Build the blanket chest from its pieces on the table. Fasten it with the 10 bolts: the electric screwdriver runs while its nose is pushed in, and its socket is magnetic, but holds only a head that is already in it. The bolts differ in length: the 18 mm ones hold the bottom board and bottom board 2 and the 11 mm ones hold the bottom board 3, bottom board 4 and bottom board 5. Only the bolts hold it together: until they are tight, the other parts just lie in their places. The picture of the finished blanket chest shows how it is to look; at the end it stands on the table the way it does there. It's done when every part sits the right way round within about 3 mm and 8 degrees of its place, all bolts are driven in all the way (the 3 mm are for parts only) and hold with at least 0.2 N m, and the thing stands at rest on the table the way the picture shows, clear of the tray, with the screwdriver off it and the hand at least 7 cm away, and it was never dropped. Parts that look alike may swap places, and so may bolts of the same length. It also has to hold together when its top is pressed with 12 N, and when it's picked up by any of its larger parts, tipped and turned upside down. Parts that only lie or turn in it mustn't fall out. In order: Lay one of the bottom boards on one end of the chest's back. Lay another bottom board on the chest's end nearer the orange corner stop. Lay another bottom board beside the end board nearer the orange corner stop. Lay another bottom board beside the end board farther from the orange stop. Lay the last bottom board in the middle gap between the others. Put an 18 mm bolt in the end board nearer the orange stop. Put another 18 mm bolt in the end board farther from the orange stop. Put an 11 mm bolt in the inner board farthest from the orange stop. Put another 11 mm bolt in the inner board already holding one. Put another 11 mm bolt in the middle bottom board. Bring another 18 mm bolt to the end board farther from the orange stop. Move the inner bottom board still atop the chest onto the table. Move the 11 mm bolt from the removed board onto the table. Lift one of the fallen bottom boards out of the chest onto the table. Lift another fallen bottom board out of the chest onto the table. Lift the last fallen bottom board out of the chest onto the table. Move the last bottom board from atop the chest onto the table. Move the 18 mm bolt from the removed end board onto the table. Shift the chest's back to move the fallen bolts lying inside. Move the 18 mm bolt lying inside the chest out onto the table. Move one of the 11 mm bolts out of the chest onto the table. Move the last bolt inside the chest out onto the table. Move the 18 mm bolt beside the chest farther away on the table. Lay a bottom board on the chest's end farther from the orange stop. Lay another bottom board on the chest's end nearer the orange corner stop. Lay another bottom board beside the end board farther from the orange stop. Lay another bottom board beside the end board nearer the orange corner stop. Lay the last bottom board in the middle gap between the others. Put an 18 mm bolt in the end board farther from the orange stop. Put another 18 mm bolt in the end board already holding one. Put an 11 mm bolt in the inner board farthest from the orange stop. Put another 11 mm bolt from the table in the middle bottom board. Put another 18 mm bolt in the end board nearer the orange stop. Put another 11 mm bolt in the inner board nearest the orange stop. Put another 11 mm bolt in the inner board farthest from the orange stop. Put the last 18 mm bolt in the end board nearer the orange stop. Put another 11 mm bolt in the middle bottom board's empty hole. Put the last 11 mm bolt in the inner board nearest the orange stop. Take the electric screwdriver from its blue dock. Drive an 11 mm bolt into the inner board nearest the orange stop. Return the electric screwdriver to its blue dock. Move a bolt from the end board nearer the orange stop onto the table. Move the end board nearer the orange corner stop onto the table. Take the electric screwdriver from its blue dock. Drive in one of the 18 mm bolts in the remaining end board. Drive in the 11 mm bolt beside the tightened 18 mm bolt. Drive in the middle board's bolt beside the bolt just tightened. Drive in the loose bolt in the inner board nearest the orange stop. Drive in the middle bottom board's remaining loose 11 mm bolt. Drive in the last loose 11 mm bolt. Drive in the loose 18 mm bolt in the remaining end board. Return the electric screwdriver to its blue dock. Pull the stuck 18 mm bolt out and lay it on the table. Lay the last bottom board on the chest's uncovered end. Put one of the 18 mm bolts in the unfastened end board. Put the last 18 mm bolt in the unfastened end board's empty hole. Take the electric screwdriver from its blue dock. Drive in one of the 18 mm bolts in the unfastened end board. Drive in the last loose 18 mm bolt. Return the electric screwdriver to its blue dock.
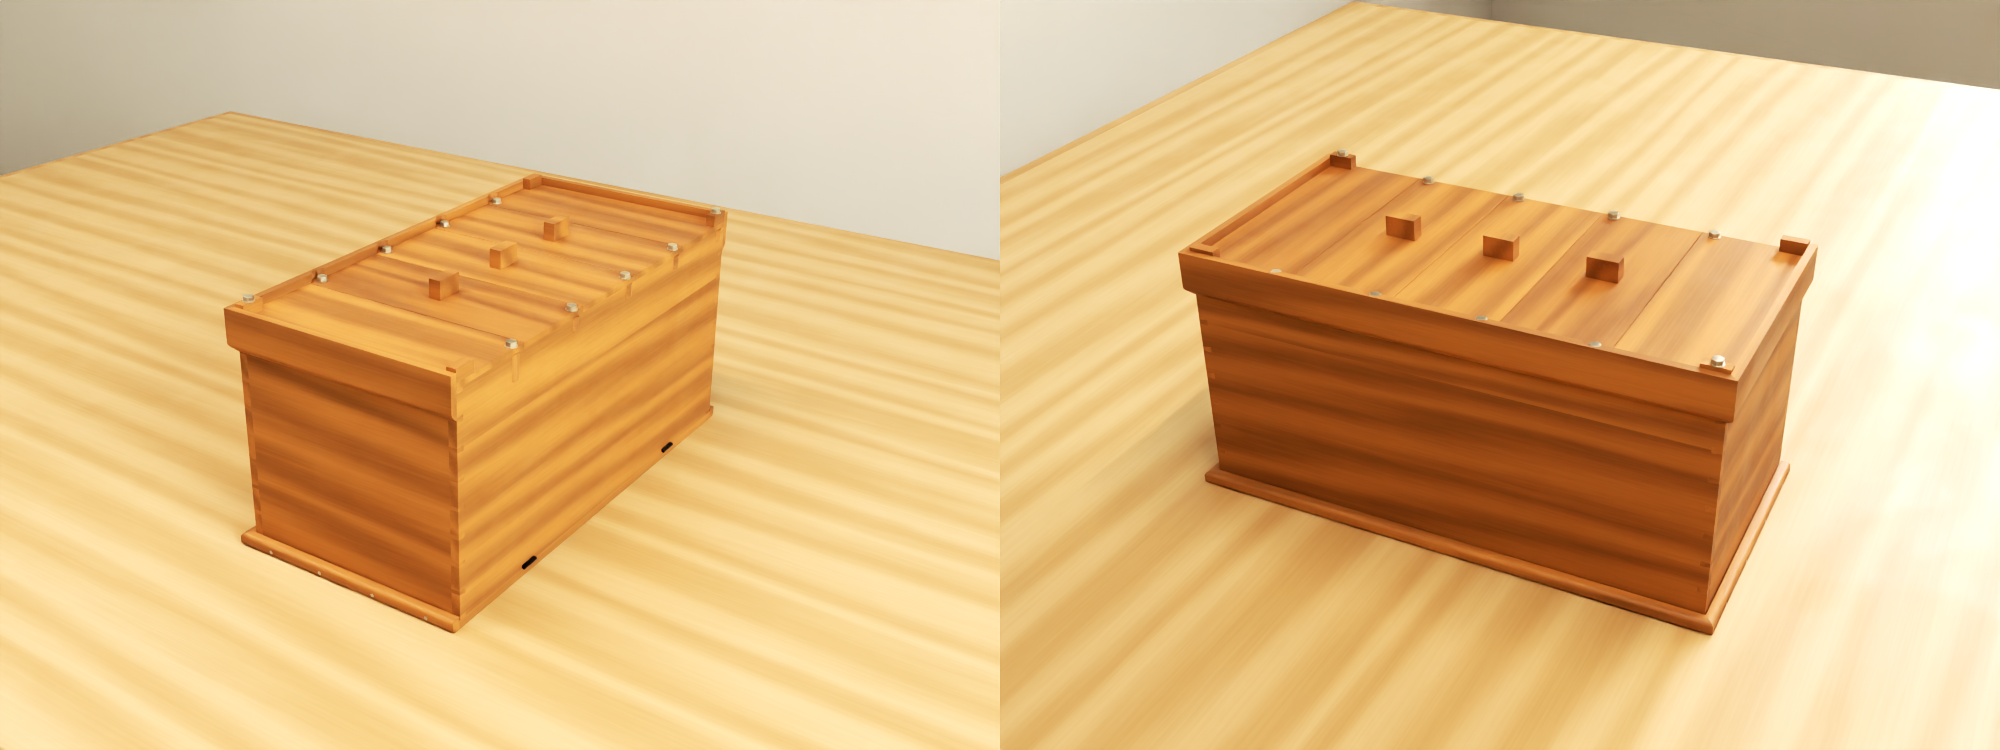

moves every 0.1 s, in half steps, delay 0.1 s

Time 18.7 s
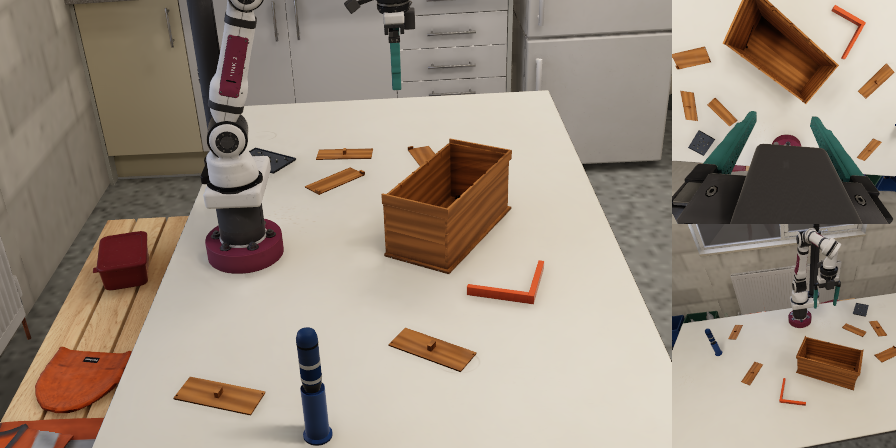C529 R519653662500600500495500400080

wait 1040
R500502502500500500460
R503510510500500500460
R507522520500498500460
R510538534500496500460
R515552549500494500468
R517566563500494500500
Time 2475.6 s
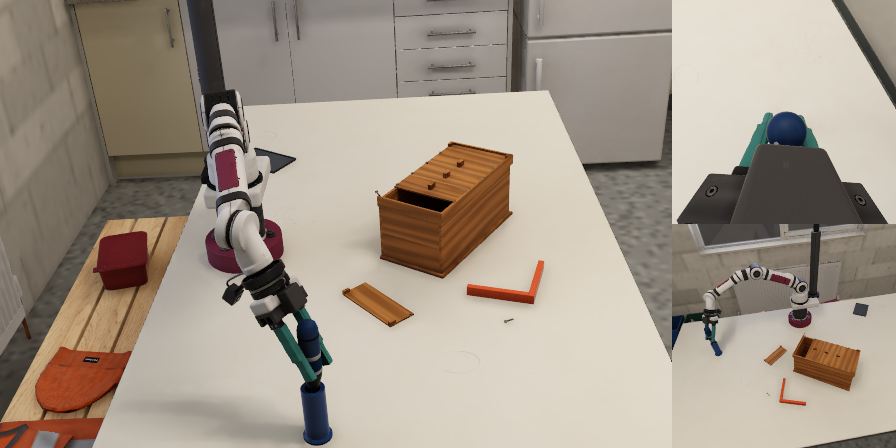C529 R478712507542587473446499416033

R500510502
R500504502
hold
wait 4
R502502502502500500527
hold
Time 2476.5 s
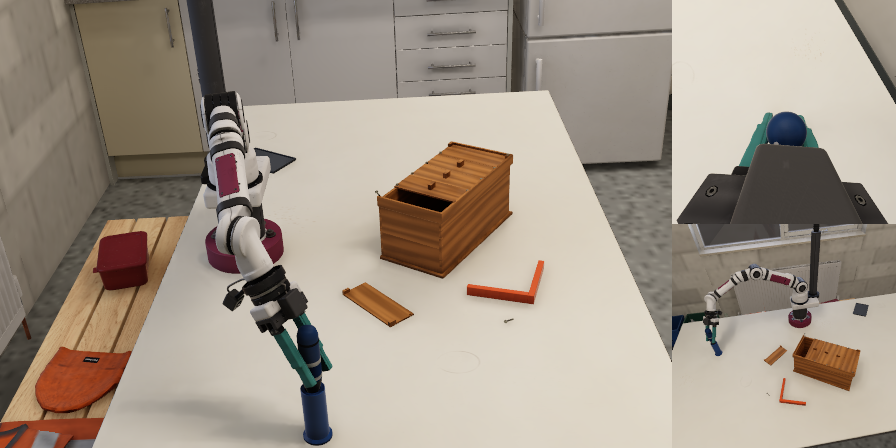C529 R478714507541587472446499416033

hold
hold
R500500500
hold
hold
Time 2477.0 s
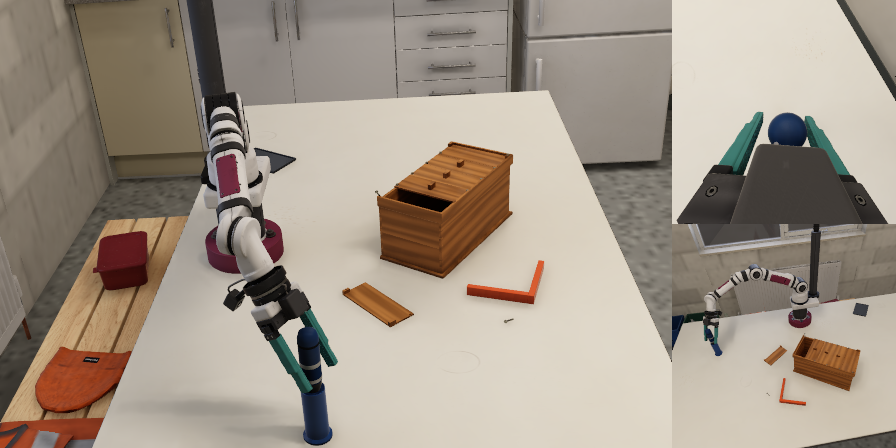C529 R478714507541587473446499416060

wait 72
R494492502
R488480507
R481460513
R473438518500500500462
R471422526504502500500
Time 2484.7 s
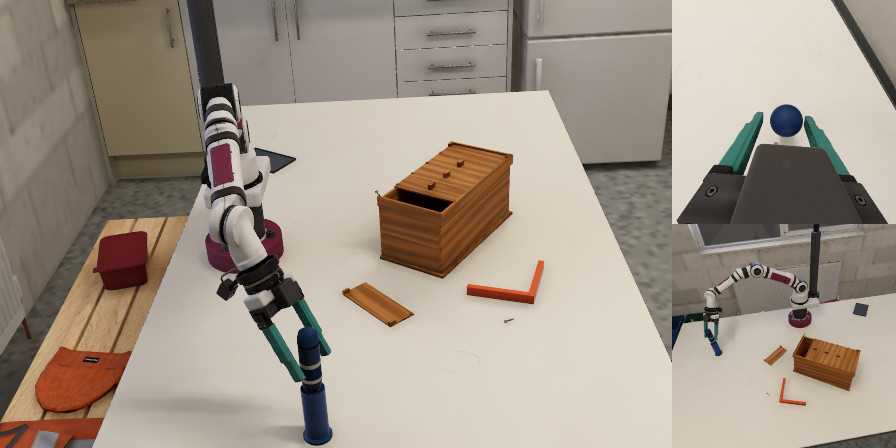C529 R474706509541587472445499416060

R476412533508506500500
R486408541512514499500
R497408550516520499500
R509412560522526499500
R518416567524532499500
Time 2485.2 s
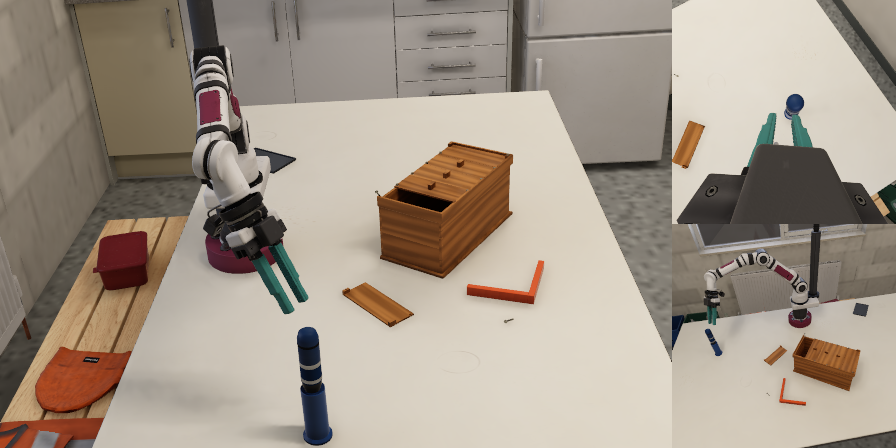C529 R471685519539589475436507423022

R520426577524534499500
R521436587524536499500
R521450595524536499500
R522462601522536501500
R524478601520536501500
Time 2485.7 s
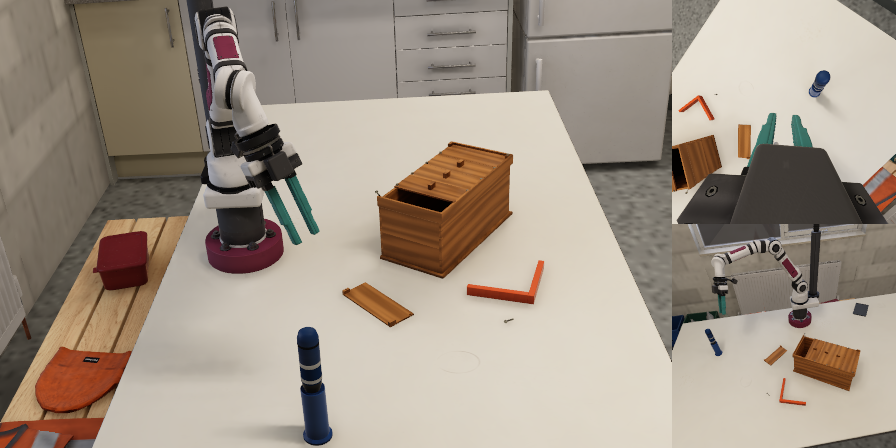C529 R477668541534592481416520450022

R526490601520536501500
R530498601518536501500
R532502600516536503500
R532510602514534503500
R532520606512534501500
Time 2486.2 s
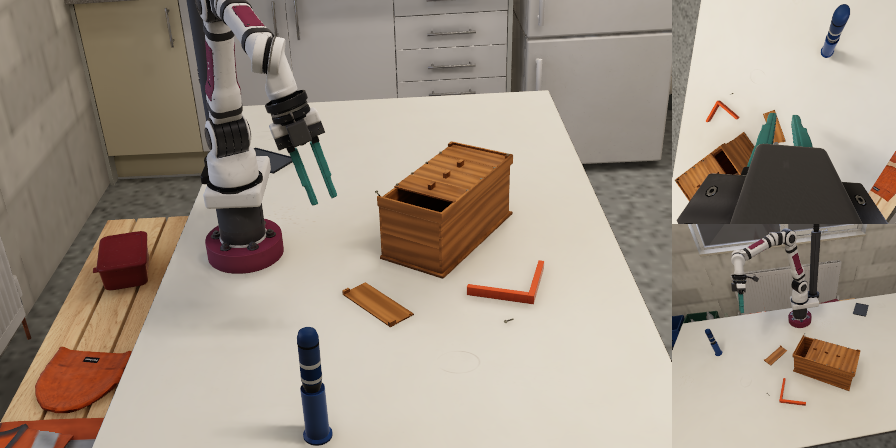C529 R484667567526595483404524483022

R530528607512534499500
R530532605510534499500
R526534603510534499500
R524534601508534500500
R523538597508532500500
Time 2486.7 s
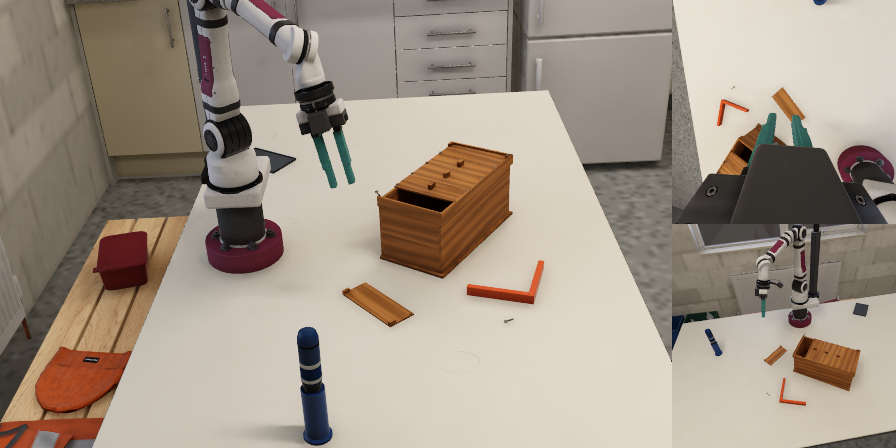C529 R491674593521596483404524514022

R527544591508532500500
R527544589506532498500
R523542587504532496500
R523542583504532496500
R526542579504532496500
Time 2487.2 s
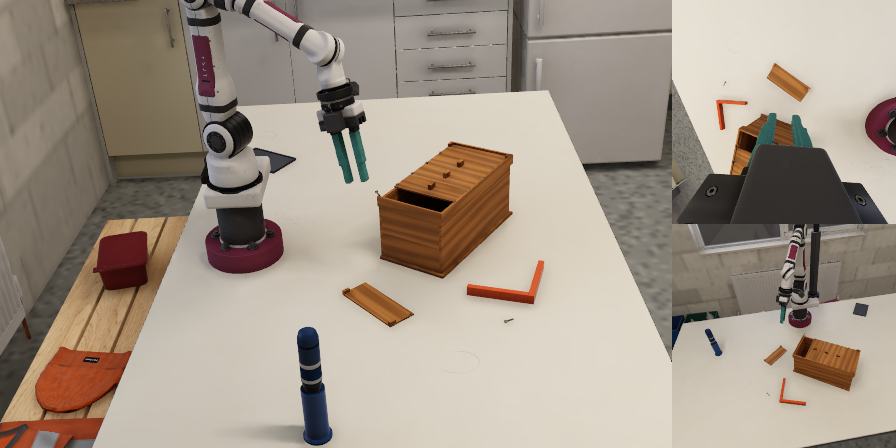C529 R498685616517596479413524542022

R524540575504532494500
R522538573504532494500
R520538571504532492500
R520538567501534490500
R517532557501532490500
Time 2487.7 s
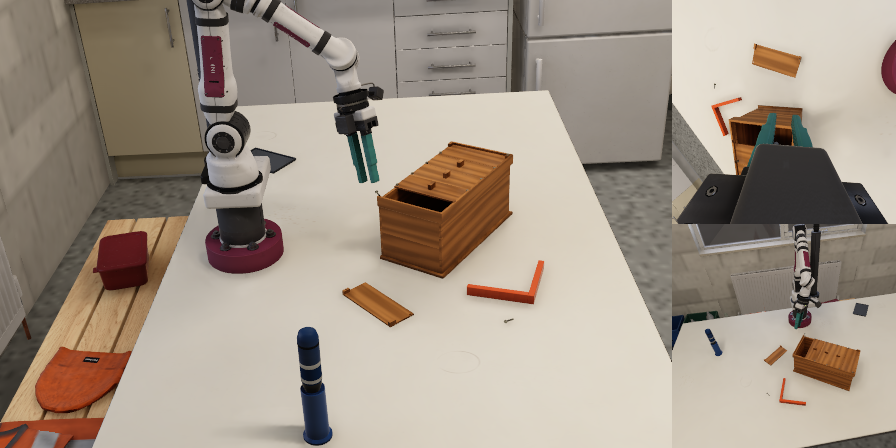C529 R504696636515596475432529568022

R512526545502528492500
R510520532502522494500
R505514522502516496500
R503506512
R502502504502502498500
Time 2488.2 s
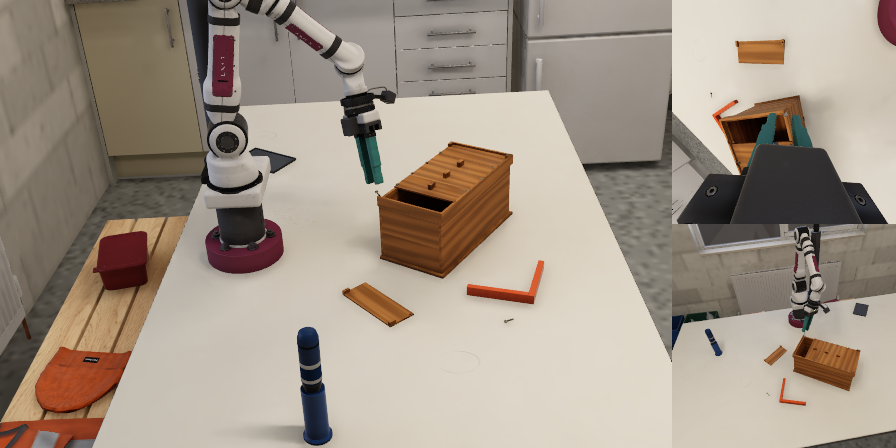C529 R506701644514595472447531579022

hold
R500500500
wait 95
R500500500500500500491
R500502500
R500504498500500498500
